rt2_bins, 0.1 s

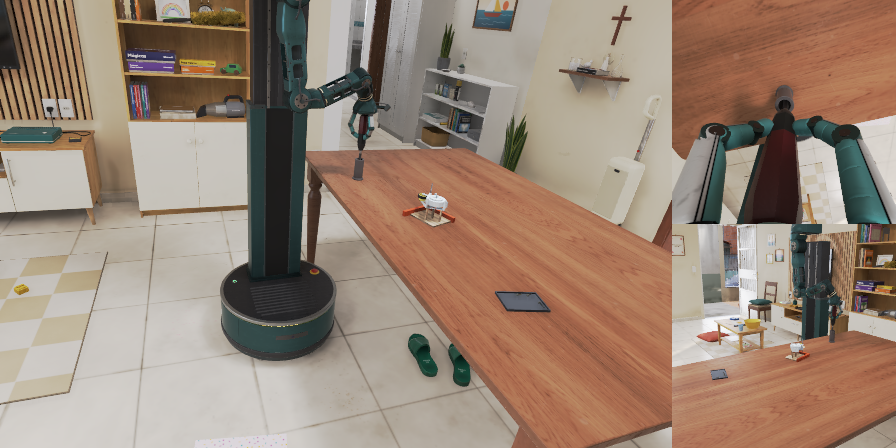R 3 334 189, 0 0 -100, 70 -72 0, 26, tips 0 -22 149, 17 10 149, -18 11 149. Base. Camera 1608 -378 627, -84 33 -44, 33 94 8

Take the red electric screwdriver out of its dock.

0 128 128 139 128 128 128 236 128 128 128 128 128 128 128 128 128 128 128 128
